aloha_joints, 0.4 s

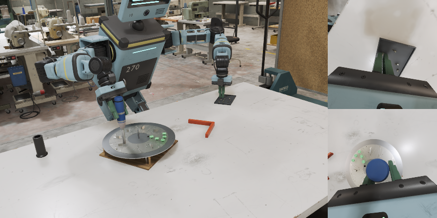R joints 120 75 -81 100 -102 71 -153, 581 -463 187, 51 0 -86, -1 -100 0, 34. L joints 125 56 -113 107 -93 71 166, 488 308 15, 1 0 -100, 91 41 1, 4. Torso joints 350. Base. Camera 1489 -1026 645, -69 60 -39, 67 74 -6
[2.189, 0.986, -1.969, 1.872, -1.631, 1.238, 2.889, 0.04, 2.089, 1.310, -1.407, 1.752, -1.788, 1.234, -2.669, 0.31, 0.350, 0.000, 0.000, 0.000]

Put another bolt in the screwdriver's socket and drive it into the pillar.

[2.188, 0.987, -1.970, 1.872, -1.633, 1.236, 2.889, 0.00, 2.084, 1.307, -1.411, 1.747, -1.784, 1.231, -2.672, 0.00, 0.349, 0.000, 0.000, 0.000]
